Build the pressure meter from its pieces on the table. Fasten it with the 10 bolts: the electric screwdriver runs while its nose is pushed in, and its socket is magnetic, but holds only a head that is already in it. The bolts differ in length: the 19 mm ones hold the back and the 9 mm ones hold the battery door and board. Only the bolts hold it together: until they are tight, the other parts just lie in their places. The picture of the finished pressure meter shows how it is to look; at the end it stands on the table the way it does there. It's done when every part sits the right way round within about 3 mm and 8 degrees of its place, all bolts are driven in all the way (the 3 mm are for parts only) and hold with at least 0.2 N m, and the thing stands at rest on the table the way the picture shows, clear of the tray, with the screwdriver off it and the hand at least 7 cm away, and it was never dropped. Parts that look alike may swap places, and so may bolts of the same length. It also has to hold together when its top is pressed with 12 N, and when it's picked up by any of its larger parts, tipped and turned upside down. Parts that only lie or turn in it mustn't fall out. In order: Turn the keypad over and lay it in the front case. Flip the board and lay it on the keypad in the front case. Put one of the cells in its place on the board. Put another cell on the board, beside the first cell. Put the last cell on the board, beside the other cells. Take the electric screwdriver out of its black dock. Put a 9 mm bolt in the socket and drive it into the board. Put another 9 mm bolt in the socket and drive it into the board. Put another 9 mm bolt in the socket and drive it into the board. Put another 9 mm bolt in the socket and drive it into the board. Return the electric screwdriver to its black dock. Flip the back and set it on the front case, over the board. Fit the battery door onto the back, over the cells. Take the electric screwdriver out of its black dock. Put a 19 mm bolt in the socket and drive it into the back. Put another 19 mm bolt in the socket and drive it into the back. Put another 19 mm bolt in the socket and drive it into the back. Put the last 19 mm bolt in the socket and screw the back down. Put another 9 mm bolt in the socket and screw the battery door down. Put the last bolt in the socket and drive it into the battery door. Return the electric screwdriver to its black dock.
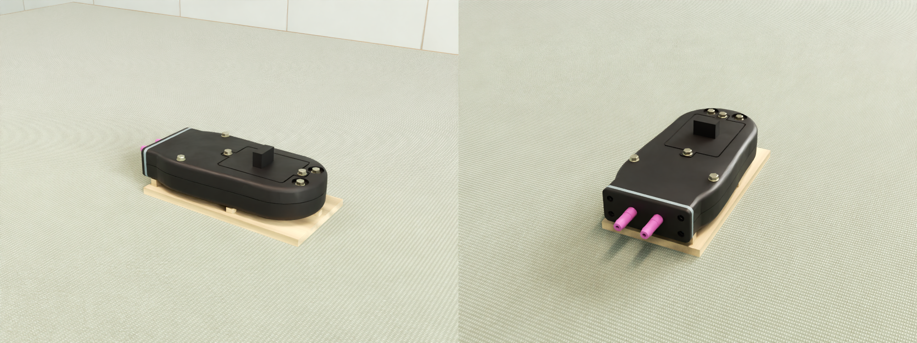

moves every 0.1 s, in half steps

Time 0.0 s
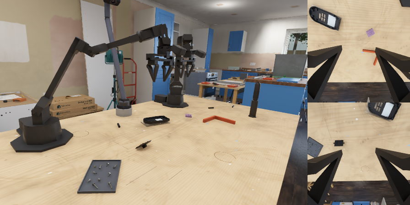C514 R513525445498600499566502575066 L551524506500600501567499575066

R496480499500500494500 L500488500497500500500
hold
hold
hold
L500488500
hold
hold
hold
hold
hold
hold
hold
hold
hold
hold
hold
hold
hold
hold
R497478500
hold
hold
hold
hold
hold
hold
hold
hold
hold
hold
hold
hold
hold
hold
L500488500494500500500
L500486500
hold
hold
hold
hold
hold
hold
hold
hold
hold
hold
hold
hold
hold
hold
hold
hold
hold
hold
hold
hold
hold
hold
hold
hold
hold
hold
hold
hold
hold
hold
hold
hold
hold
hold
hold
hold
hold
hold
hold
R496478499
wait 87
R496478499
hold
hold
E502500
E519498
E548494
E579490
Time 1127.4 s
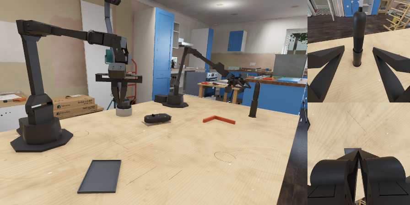C514 R478543401500600504600500510000 L668541548545537419413498451056

L488466516
L495470507
L499472501
L499472501
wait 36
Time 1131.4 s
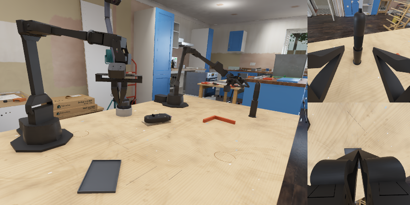C514 R477543401500600504600500510000 L667540551545537419413498451056

R500484500497500494540
R500484500497500494540
R500484500497500494540
R500484500499500496540
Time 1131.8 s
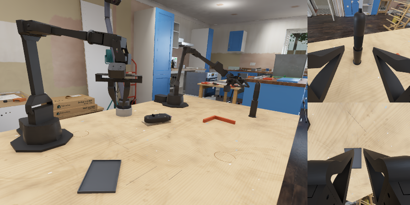C514 R477543401500600504600500510023 L667540551545537419413498451056

hold
hold
hold
hold
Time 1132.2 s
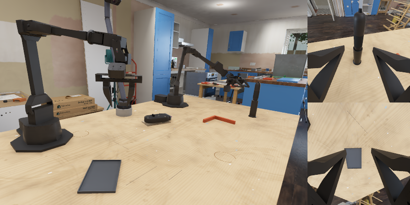C514 R477543401499600504600500510049 L667540551545537419413498451056

hold
hold
hold
hold
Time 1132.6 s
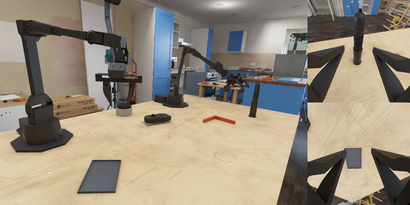C514 R477543401499600504600500510049 L667540551545537419413498451056

hold
hold
hold
hold
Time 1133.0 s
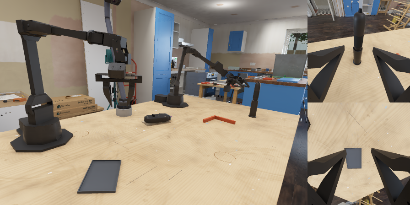C514 R477543401499600504600500510049 L667540551545537419413498451056

done
